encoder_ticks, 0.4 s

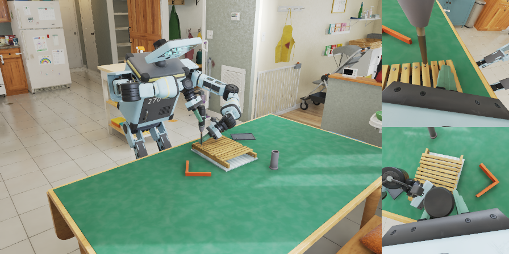R joints 128 22 -93 109 -109 74 -114, 526 3 224, 46 22 -86, 43 -90 -1, 36. L joints 100 33 -94 82 -42 57 -89, 482 30 61, -32 -78 -53, -92 39 0, 0. Torso joints 387. Base. Camera 1716 -1017 804, -73 57 -37, 62 78 0
3501,2298,994,3291,805,2887,752,36,3184,2421,978,2986,1568,2694,1037,0,387,0,0,2048

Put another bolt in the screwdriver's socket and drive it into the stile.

3501,2298,994,3291,804,2887,752,26,3182,2420,978,2985,1568,2694,1036,0,388,0,0,2048
